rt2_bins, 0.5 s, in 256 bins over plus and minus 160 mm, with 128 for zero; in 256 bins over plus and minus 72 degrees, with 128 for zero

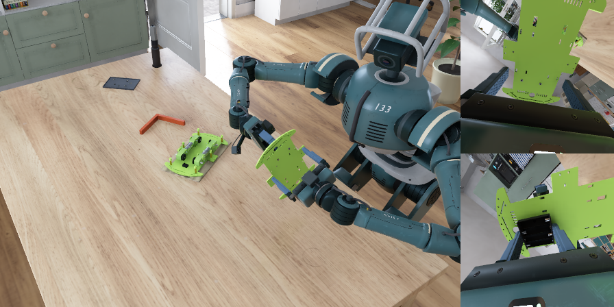R 444 -13 238, -1 100 0, -50 -1 -86, 58. L 439 37 212, 1 -100 0, 86 1 -50, 110. Base. Camera 1114 763 1017, -43 -66 -61, -84 54 0

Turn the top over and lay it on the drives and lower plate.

0 143 80 154 101 136 126 144 121 179 123 155 112 122 0 128 128 128
